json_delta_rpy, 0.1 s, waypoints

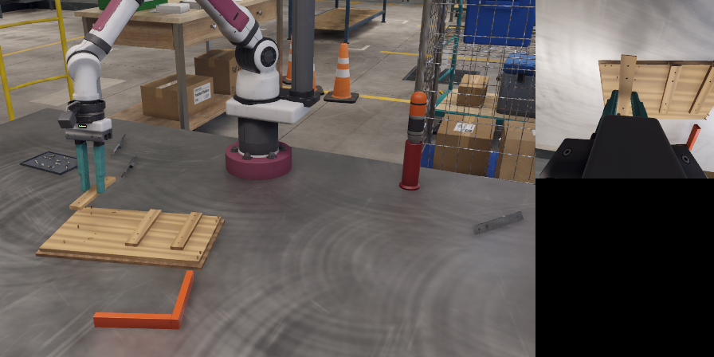R 411 -171 847, 12 2 -99, -19 98 0, 23. Camera 1176 582 1318, -82 -39 -41, -42 91 -1

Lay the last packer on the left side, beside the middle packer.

{"arm": {"position": {"x": 20.5, "y": 26.5, "z": -34.4}, "rotation": {"roll": 0.4, "pitch": -1.0, "yaw": 4.6}, "grip": 0.00}}
